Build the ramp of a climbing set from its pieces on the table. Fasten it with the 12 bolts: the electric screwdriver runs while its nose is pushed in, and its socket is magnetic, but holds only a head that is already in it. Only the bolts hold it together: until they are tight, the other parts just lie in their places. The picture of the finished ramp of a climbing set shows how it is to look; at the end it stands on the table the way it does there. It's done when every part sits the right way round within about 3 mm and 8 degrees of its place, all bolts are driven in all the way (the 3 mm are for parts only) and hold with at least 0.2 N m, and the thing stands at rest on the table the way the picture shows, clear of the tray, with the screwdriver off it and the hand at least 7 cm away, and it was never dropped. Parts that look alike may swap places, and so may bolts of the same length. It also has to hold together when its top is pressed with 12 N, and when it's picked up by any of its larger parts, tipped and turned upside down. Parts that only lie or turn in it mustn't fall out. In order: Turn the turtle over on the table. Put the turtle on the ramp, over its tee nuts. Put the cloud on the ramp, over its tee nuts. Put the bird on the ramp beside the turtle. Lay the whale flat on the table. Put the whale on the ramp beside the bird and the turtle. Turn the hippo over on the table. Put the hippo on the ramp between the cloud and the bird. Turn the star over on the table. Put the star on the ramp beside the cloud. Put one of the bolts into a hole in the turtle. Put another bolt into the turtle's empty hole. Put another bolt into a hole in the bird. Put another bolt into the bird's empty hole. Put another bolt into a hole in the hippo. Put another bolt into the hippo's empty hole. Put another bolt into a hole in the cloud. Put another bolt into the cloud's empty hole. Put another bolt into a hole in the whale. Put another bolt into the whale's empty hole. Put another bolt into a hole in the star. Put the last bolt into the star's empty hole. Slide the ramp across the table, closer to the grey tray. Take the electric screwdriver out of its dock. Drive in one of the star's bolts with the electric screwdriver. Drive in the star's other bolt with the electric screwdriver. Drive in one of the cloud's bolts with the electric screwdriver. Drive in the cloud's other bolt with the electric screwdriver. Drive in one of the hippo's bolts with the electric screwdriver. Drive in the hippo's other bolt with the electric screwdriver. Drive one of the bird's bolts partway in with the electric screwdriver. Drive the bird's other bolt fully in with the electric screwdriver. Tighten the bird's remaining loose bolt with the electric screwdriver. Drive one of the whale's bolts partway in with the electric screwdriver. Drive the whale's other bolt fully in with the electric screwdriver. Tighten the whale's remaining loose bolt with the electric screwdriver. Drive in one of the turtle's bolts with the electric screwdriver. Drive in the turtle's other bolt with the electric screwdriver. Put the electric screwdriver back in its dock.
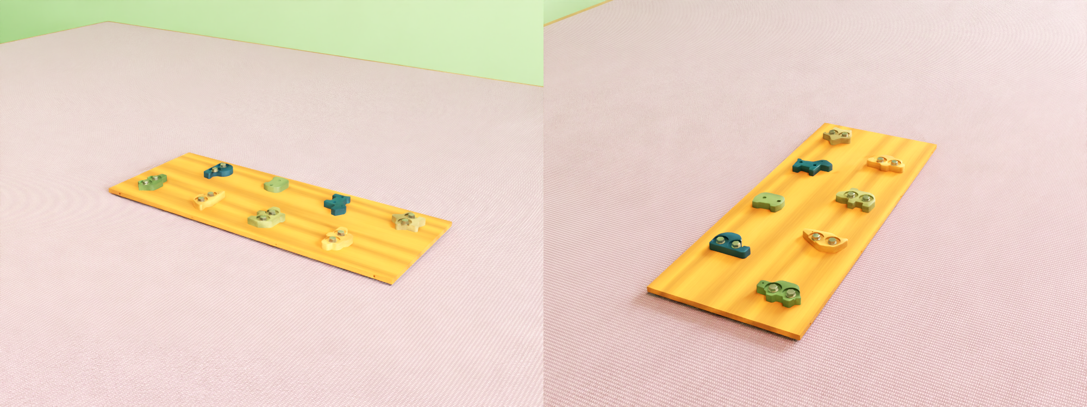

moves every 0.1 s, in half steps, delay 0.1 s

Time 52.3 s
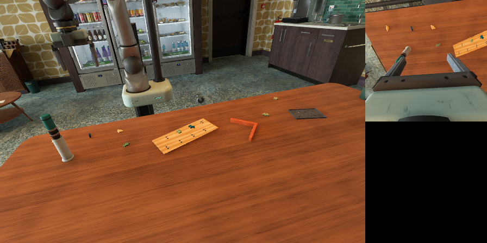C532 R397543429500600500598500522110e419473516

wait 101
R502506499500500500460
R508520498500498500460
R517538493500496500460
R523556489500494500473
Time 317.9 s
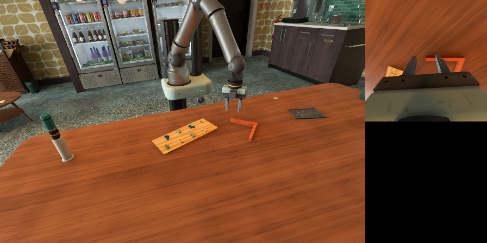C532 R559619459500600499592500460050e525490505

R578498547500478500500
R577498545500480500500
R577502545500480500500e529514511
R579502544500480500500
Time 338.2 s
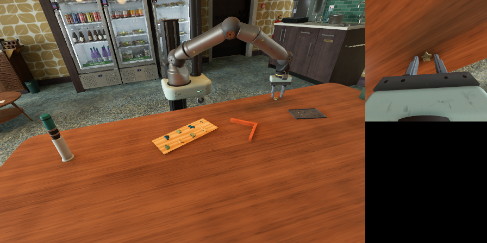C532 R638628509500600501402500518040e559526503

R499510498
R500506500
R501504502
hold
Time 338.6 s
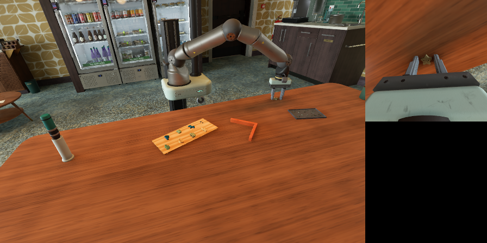C532 R638632509500600501401500517040e560528502

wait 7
R500500500
R500498500500500500497
hold
R500498500500500500497
hold
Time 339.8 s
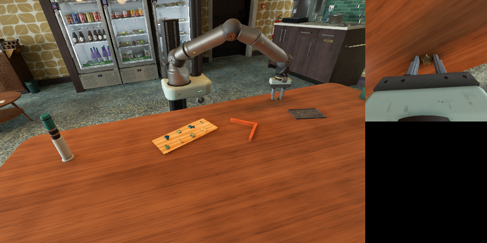C532 R638632509500600501401500517037e560528502

R500500500500500500497
R500500500e499504494
R500500500500500500497
hold
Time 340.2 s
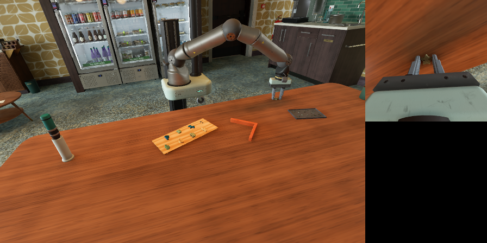C532 R638632509500600501401499517031e560528502

R500500500500500500497
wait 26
R500492500
R500476500
R493456495500502500500
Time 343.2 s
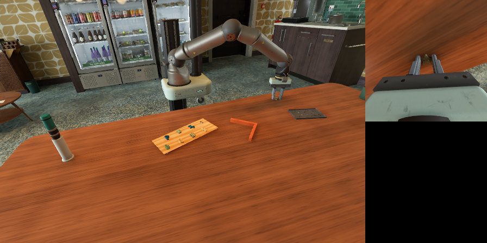C532 R638632509500600501401499517029e560528502

R473440486500504500500
R450446478500504500500
R429470469500506500500
R416490463501510502500
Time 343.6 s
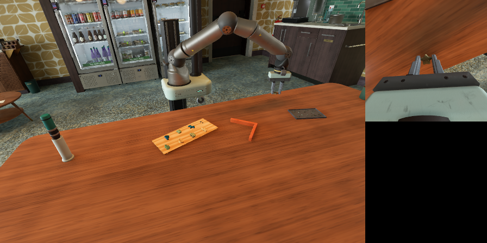C532 R632620506500600500402500519029e553518500

R410496457501510502500
R409498458500510500500
R407498459500512500500
R407498459501514502500
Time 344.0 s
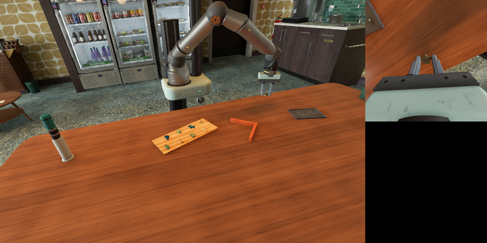C532 R613619497500600500404500526029e539507496

R410500460501514502500
R411500459501514502500
R409500458500514500500
R409498458500516500500
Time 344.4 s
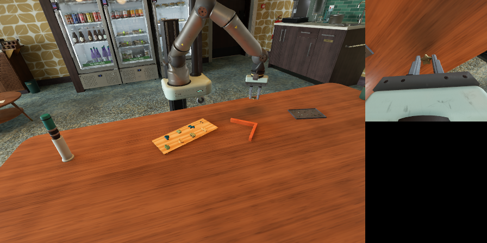C532 R593619488500600501407499537029e526499494

R408498461501518502500
R411498462501518502500
R410498460498520501500
R410496457498522501500
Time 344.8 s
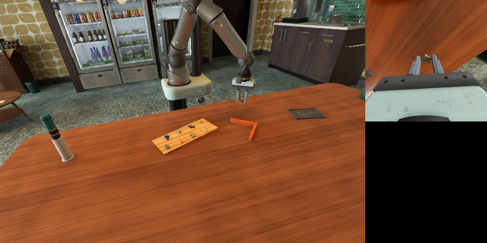C532 R573618479500600501412499548029e513493494

R412498456501522502500
R413498458501522502500
R412498461500522500500
R412498461500524500500
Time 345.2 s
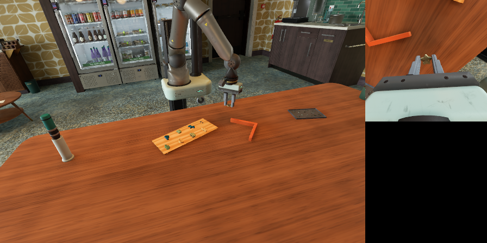C532 R553618470499600501422499562029e501489495

R411498459500524500500
R411498459500524500500
R410502460498524501500
R419510464498522501500
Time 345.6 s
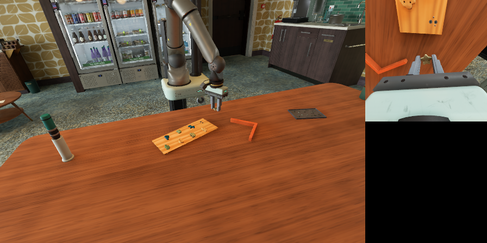C532 R536617462500600501433499574029e491487497

R437524472501518502500
R460536479501512502500
R481540490
R493530500
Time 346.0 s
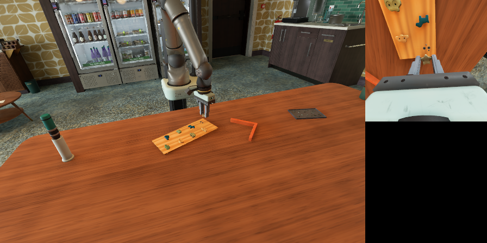C532 R519622454500600501446499584029e486489493

R498514501
hold
R500500500
hold
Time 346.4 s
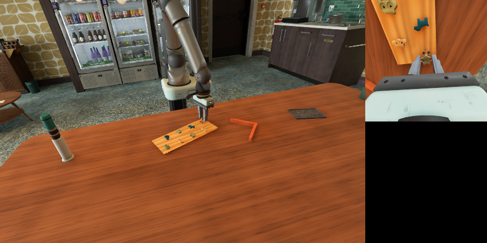C532 R518626454499600501446499584029e486491491

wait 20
R493506495499502498500
R483512491
R483516491
R494514494
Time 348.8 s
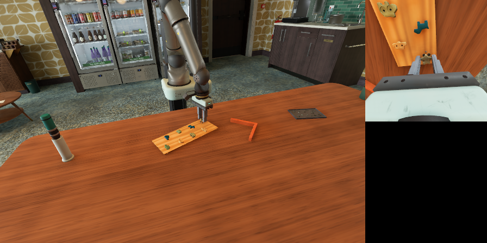C532 R517627453500600500447500585029e485492490

R499510498
R500508500
hold
hold
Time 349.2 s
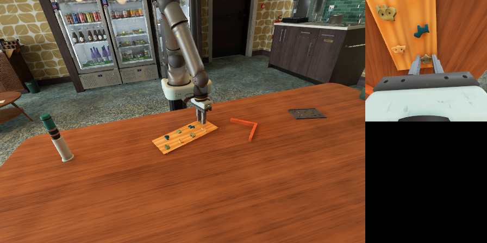C532 R516630452500600500446500584029e486493488

hold
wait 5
R498504501500500500490
R498502501500500500490
R498500501502500499509
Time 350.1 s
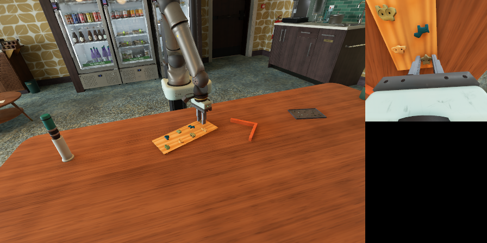C532 R516630452500600500446500584029e486493488

R498498501
hold
hold
hold
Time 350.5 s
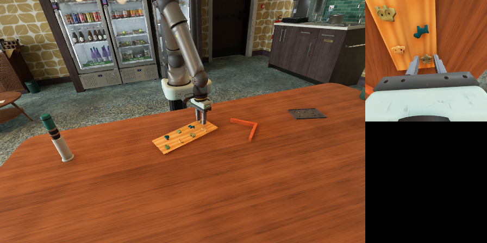C532 R516630452501600501446500584038e485493488

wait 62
R500496500
R500476500
R498458501
R498450501
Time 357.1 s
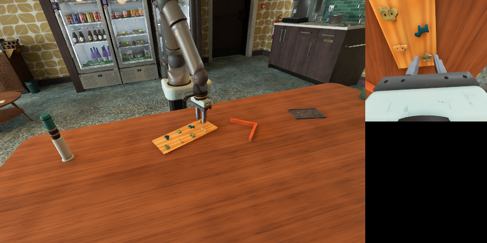C532 R516627452501600501446500584038e484492490

R500454500
R500472500
hold
hold
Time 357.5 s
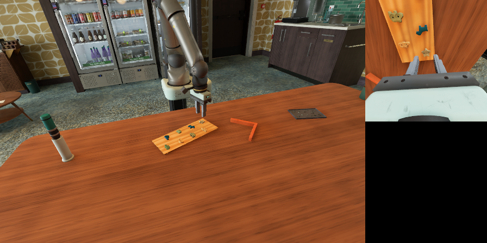C532 R515618453501600501447500584038e482487496

hold
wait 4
B500503500
B500512500
B500526500
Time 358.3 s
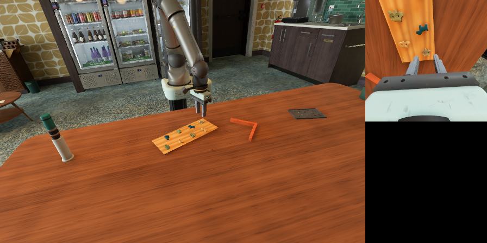C532 R516618453501600501446500584038e482487496

B500539500
B500550500
B500557500
B499561500
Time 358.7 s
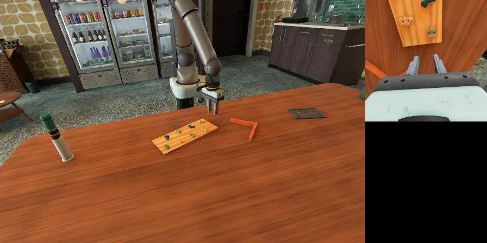C532 R534618457501600501446500584038e497487500

B499561500
B500558499
B500552499
B500543500
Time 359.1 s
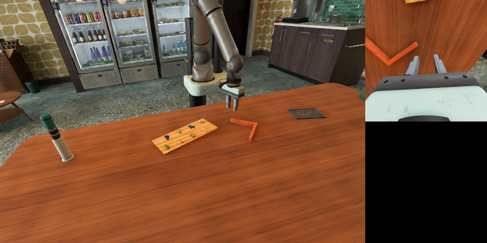C532 R560618463500600501447499585038e523487506

B500531500
B499519500
hold
hold
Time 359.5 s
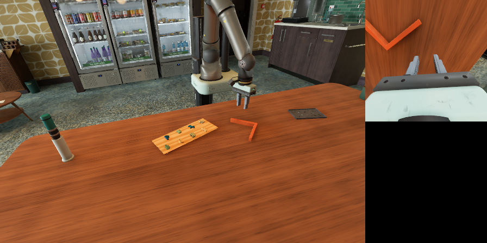C532 R572618466500600501447500585038e538487509

hold
hold
hold
hold
hold
